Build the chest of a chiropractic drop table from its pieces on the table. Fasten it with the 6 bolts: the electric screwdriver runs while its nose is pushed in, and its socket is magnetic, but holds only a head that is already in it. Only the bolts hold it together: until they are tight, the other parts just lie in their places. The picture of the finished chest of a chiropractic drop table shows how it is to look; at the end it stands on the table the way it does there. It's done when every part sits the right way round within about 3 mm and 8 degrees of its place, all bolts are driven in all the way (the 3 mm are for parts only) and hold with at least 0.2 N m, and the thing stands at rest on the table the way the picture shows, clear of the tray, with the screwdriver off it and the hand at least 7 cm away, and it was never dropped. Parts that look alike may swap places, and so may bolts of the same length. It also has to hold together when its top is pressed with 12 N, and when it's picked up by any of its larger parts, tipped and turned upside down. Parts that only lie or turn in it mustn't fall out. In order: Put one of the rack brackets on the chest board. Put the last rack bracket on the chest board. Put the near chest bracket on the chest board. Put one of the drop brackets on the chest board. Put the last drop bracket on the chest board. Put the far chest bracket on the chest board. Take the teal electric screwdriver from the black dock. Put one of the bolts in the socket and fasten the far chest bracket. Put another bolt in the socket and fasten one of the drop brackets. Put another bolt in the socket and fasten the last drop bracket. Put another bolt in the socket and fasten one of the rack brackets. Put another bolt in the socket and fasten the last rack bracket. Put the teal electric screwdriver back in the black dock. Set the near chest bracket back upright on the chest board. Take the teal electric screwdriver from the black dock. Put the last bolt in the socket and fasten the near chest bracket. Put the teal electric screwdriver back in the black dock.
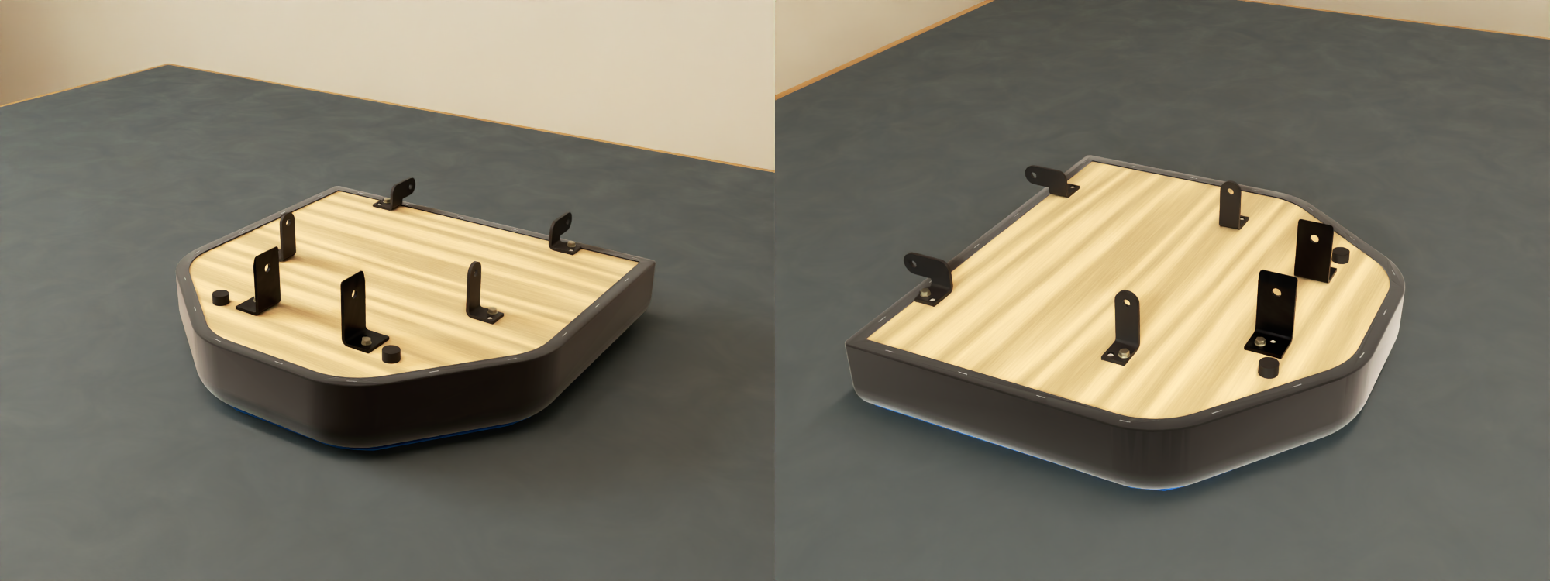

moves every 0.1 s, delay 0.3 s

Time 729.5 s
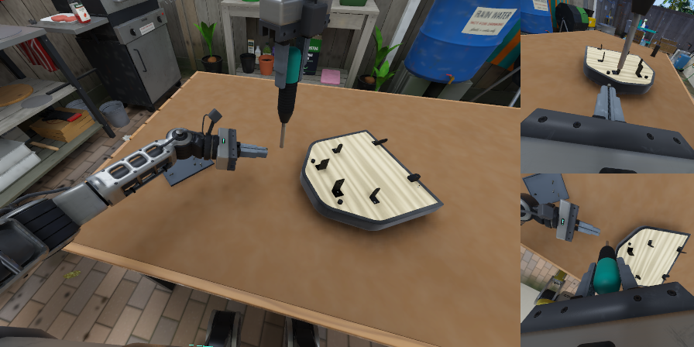C550 R511548347500600500577500564035e561494294 L504597349597524510510500401002e410576284 E504550

R499499500
R500499500
hold
hold
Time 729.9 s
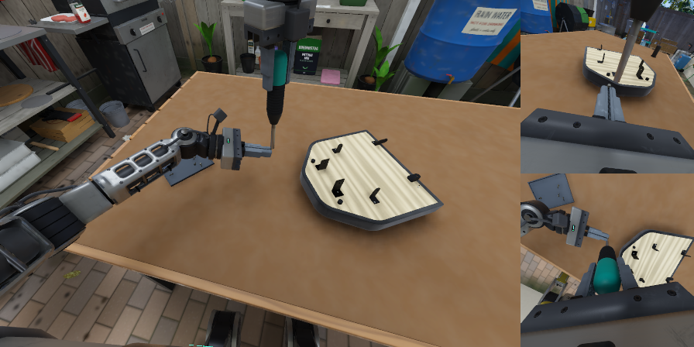C550 R507549347499600500577500564035e557495295 L506596349597524510510500401002e412577285 E504550

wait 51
L501499498501500499500
L502498496
L502496495500500499500
L501494495500500499500
L501492496
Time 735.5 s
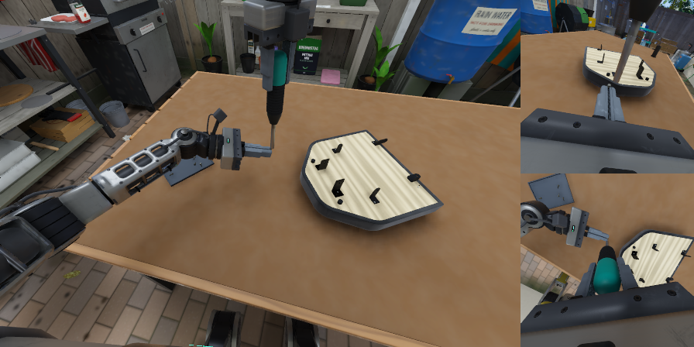C550 R507549347499600500577500564035e557495295 L506596348597523510510500401002e411577284 E504550

L500491498
L500492500
L501492501
L501494501501500497500
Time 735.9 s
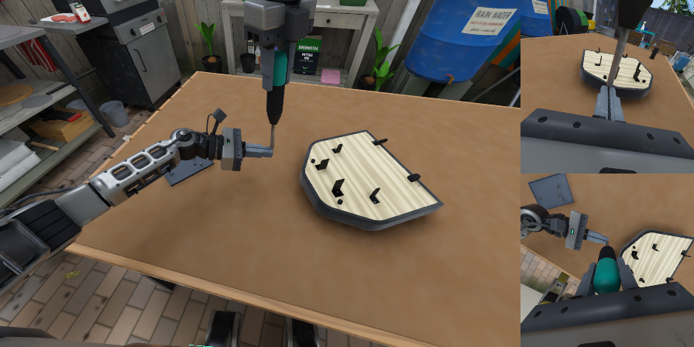C550 R507549347499600500577501564035e557495295 L507594347597522510510500401002e410576284 E504550

L501495500501500495500
L501496500501500492500
L502497500501500489500
L502497500501500488500
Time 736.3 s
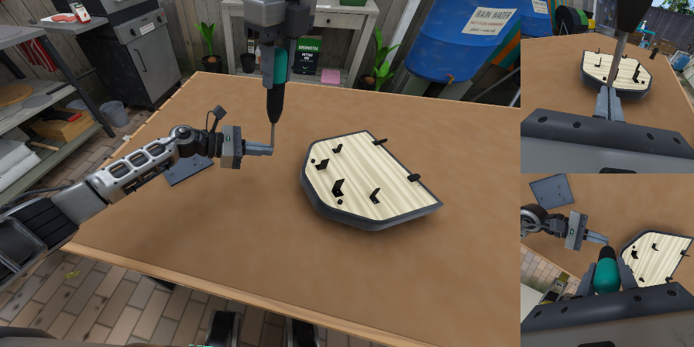C550 R507548347499600500577500564035e557495295 L507592347597521510510501401002e410577284 E504550

L501497499501500488500
L501497499501500491500
L501498499500500495500
L500499500500500497500
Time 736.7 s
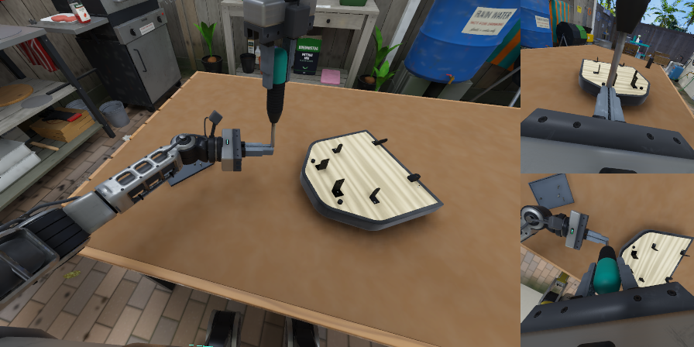C550 R507548347500600500577500564035e557495295 L507592347599507510510500401002e415583280 E504550

L500500500
L500501500
L500502500
L500502500
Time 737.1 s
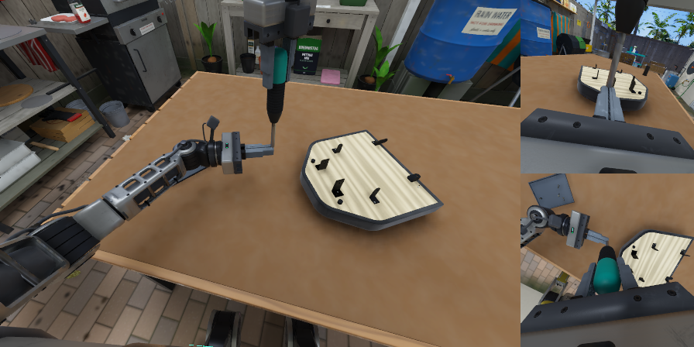C550 R507548347499600500577500564035e557495295 L507592347599500510510500401001e416584279 E504550

hold
hold
L500500499
hold
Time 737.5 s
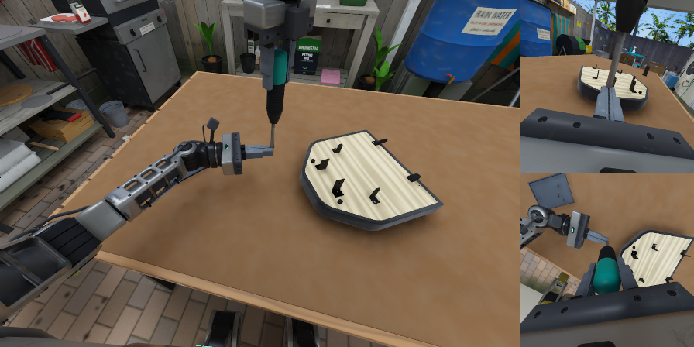C550 R507549347499600500577500564035e557495295 L507593347599500510510500401001e417584279 E504550

hold
hold
hold
hold
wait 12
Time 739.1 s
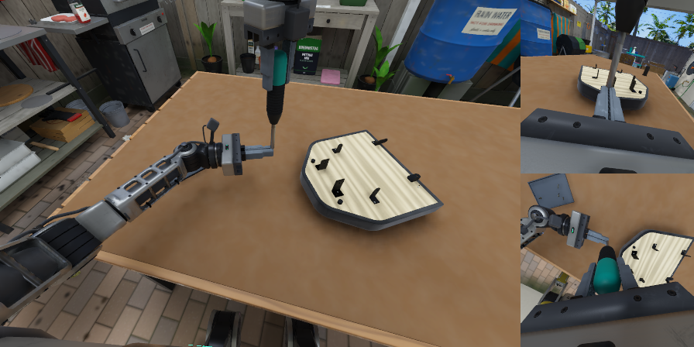C550 R507549347499600500577500564035e557495295 L507593347599500510510500401002e417585279 E504550

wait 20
L500500500500500500514
L500500500500500500508
hold
hold
L499500500
L497501500
L491501499501500501500
L483502499502500503500
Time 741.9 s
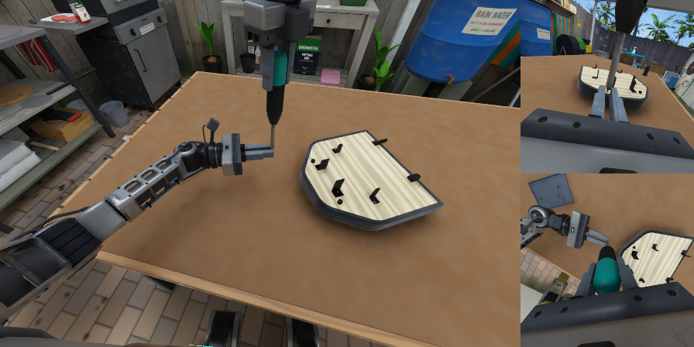C550 R507549347499600500577500564035e557495295 L507593347599500510510500401010e417585279 E504550

R502498500 L476503500504501508500
R507497500 L471505503508501514500
R515496500 L469505506512503520505
R524494499 L468505508515505526500
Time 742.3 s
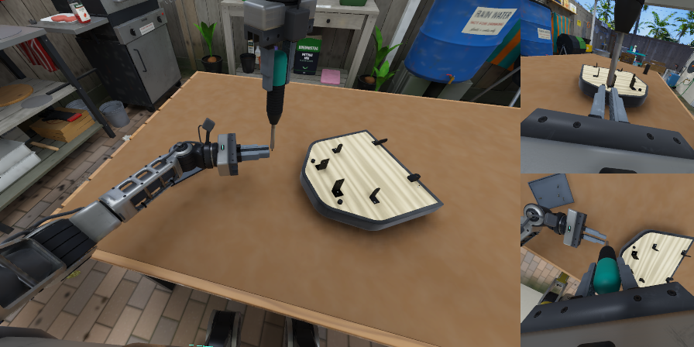C550 R507549347499600500577500564035e558495295 L502594347599503510510502401010e412583278 E504550

R532494499 L468506509517507530500
R538495499 L467508510517509531500
R541498499 L466508510515511531500
R543501499 L466508510514512531500
